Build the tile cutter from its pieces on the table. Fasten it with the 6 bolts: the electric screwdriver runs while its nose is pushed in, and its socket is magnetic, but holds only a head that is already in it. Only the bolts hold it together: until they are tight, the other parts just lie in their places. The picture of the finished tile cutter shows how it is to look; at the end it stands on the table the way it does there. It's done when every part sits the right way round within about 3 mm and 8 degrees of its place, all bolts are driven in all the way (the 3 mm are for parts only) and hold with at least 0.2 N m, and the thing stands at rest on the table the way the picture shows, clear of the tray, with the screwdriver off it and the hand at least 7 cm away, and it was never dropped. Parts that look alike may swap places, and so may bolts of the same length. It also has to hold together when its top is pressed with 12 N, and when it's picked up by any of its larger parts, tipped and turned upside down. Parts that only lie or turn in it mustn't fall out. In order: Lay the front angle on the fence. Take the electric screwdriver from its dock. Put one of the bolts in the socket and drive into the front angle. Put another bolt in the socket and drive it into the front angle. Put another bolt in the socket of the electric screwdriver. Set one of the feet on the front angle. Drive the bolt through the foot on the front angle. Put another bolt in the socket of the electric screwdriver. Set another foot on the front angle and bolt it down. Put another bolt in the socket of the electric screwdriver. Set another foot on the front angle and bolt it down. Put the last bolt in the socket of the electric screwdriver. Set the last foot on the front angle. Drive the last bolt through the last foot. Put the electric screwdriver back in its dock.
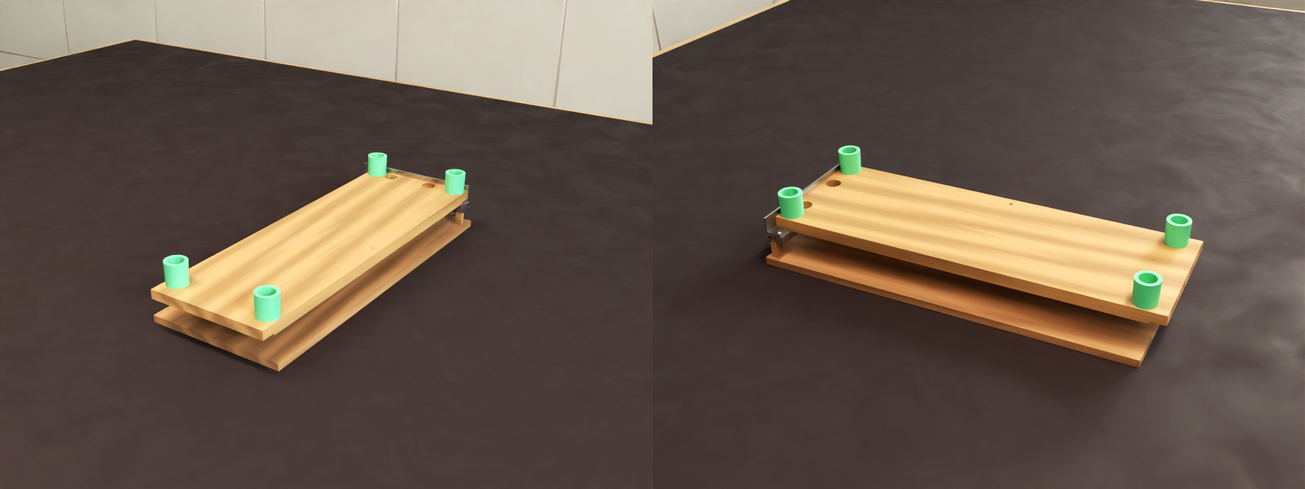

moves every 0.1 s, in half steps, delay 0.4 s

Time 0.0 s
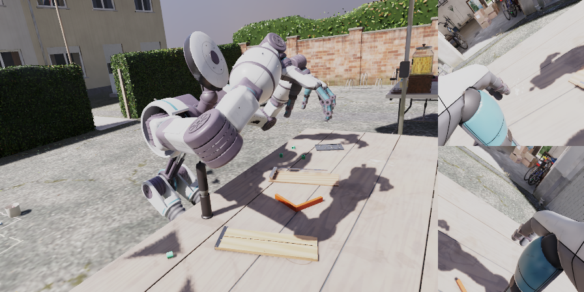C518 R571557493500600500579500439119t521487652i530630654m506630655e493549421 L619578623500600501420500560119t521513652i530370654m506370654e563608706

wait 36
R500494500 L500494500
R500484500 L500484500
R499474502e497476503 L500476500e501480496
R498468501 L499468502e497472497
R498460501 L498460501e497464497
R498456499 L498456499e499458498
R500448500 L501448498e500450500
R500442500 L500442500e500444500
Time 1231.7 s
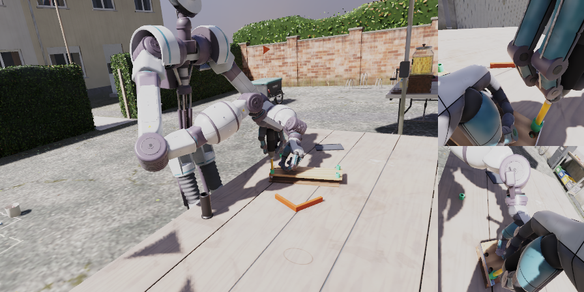C518 R548609560491600497592510538024t523536652i533579653m508583652e432578497 L561635559441577476462500592000t524450632i528433635m509445581e556583706

R498500499 L501510498
R498500499m500485494 L500510500
R498498499 L499512502
R498496499 L499512502t500498500
R500492500 L498512501
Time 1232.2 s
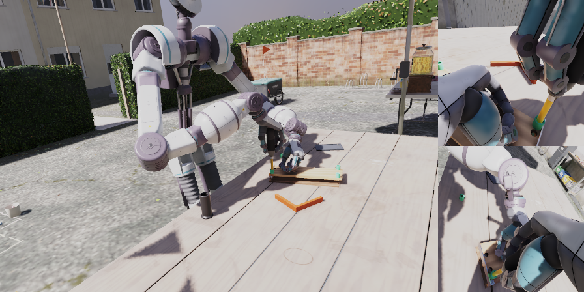C518 R548608560491600497592510538024t523536653i533579653m508583653e432578496 L561637559441577476462500592000t524450632i528433635m509445581e556583706

R500486500i499490497 L498512499
R500478500
R500478500t501526491i499489497m500483494
R502476501 L498504499
R504474501 L503490503
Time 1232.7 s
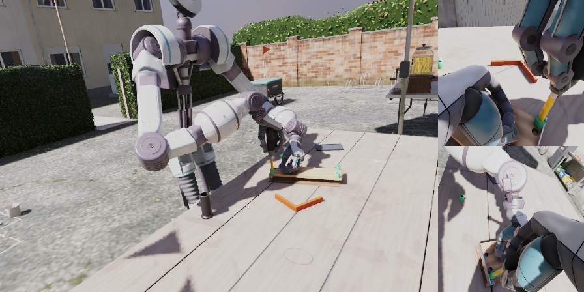C518 R548607560491600497592510538024t523536653i533579654m508583653e432578496 L561638559441577476462500592000t526450631i528433634m509445581e556584706

R506472500500502500500 L514474508501504498500
R510472503502504499500 L535462524501510496500t500502501i500499500m500501504
R513476506504508499500 L551462541502518492500t500504501i500497500m500500507
R521480508506512500500m499483493 L562466554501524490500t499508502i499493501m500500507
R531482508507514498500 L568470562501528488500t499504501i499497501m499500508
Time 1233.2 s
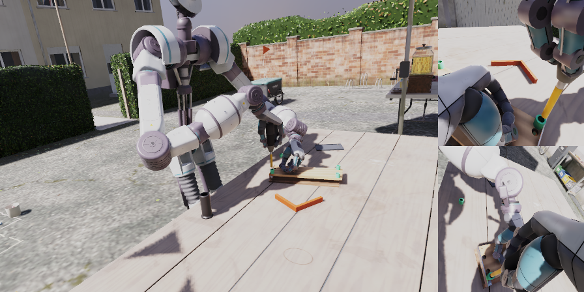C518 R548601560490599497592510538021t523538653i534578653m509582653e435576495 L562636559441577476462500593000t525448632i528434635m509445581e556583706

R535484509507516496500 L572472563503528488500t499505501i499495501m499501506
R535484509509518496500 L574476564503530488500t500502500i500498500m500500503
R535484509509520496500 L573482566501530488500t500505500i499495500m500500502
R537486510509520496500 L573488568500530485500t500505500i499495500
R537486510507520496500 L572494569500530485500
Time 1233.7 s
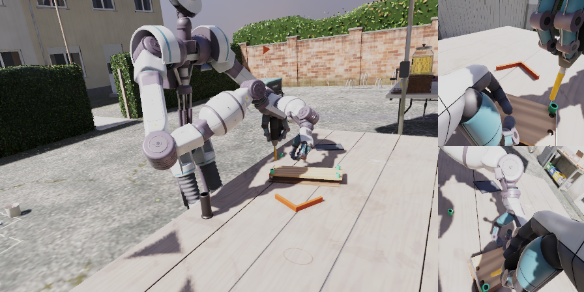C518 R554595561492600502596507529021t523538653i534578653m509582653e440577496 L577627572446583488481502598000t524454633i527429636m509445590e565573711

R535486509508520494500 L574498570499530487500t500503500
R535486509510520494500 L577498569497530487500e525470499
R535488509509520496500 L577500569497530487500
R535486508507520496500 L575498568497530487500
R535488508507518496500 L570504569497530487500
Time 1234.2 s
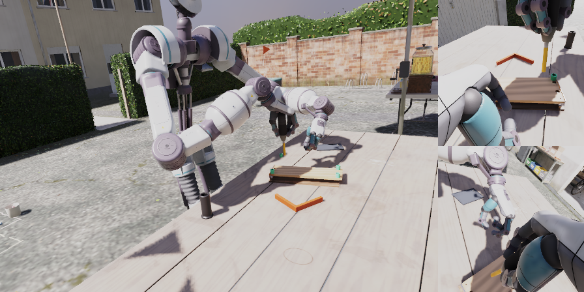C518 R564591564496599512599502511021t523538653i534578653m509582653e446581502 L597623591456590501508503600005t524460633i526422636m508446593e573564713

R535486508509518496500 L572502569497530487500
R537486508509520496500 L574500570495530486500
R537488510508520494500 L574500570495530486500
R534488511508520494500 L574502572495530486500
R532486511509520496500 L574506572495530488500
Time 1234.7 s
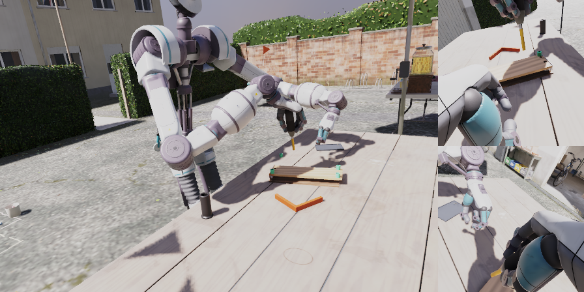C518 R574588566503598521600499493021t523537653i534578653m509582653e452585509 L617624610468595507535504594007t524461633i526422636m508446593e578558713

R532486511509520496500 L574512570493530488500
R534486513507518496500 L573518568492530490500e524484471
R532486513507518496500 L571520567492530490500
R530486510507516496500 L570524569492528490500
R527488507507514498500e519504520 L565530565494526490500
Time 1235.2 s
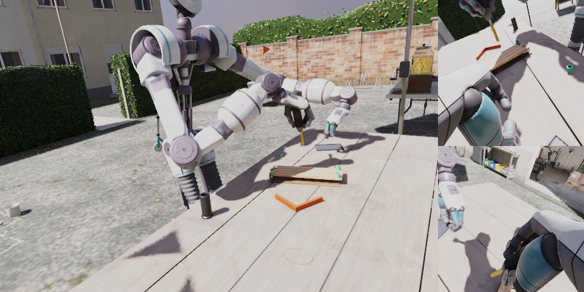C518 R584584569511595529597497474021t523537653i534578653m509582653e459589517 L638624629481598507559505580007t524461633i526422636m508446593e583554710

R522492504505512497500e517496507 L554540552496522491500
R517492505503510497500e514492495 L538544535498516493500
R514494504502510499500e511488489 L518544517499510496500
R510492503502506499500e509488488 L507534504
L500518500
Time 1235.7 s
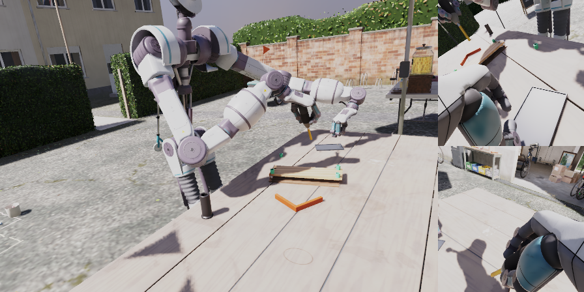C518 R593581572519592533591496459021t523537653i534577653m509582653e466591525 L658632647491600501579507561007t524461633i526422636m508446593e590550697

R500498500
hold
hold
R500498500500502500500 L500502500
hold
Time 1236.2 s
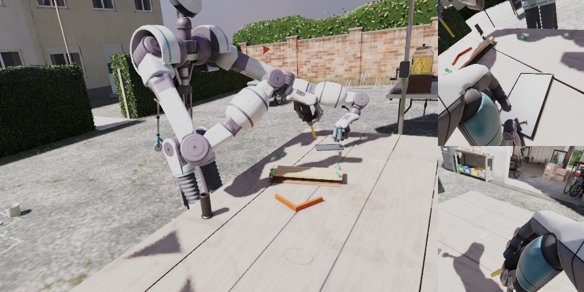C518 R595580573521592534589496455021t523537653i534577653m509582653e468589523 L661639649493600500582506558007t524461633i526422636m508446593e591551690

R500498500500500500500
hold
Ri498491497m499482492
hold
hold
Rt500526491
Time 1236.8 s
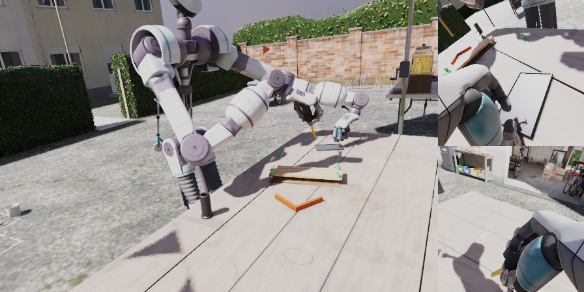C518 R595580573522592534589496454021t523537653i534577653m509582653e468589524 L661639649493600501582505558007t524461633i526422636m508446593e591551691

hold
hold
hold
hold
hold
hold
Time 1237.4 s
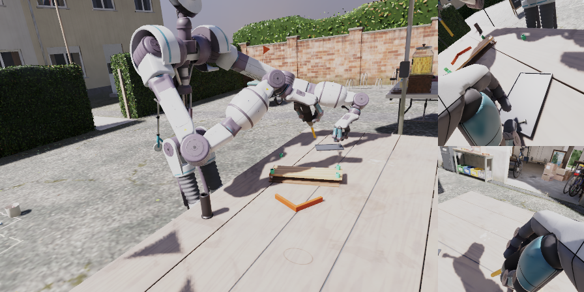C518 R595580573522592534589496454021t523537653i533578653m509581653e468589524 L661639649493600501582505558007t524461633i526422636m508446593e591551691

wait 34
Rm499481491
hold
hold
hold
hold
hold
Ri499491498
hold
hold
hold
hold
hold
hold
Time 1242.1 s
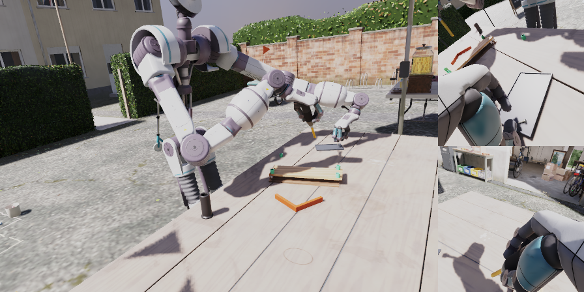C518 R595580573522592534589496454021t523537653i533577654m508581653e468589524 L661639649493600501582505558007t524461633i526422636m508446593e591551691

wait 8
Rt500525492
hold
hold
Ri499492497
Rt501526491
hold
hold
hold
hold
hold
hold
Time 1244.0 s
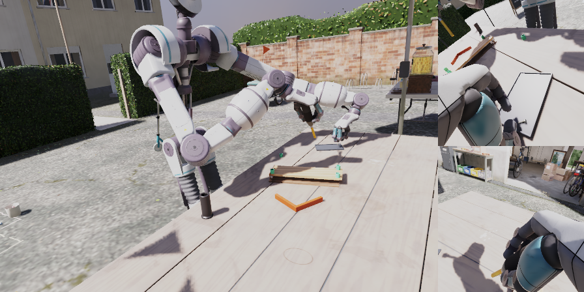C518 R595580573522592534589496454021t522537653i534577653m508581653e468589524 L661639649493600501582505558007t524461633i526422636m508446593e591551691

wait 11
L495506503500504500500
Rt502526492 L490516506500510500500
L488526505500512500500
L491528504500510500500
L495520503
hold
hold
hold
hold
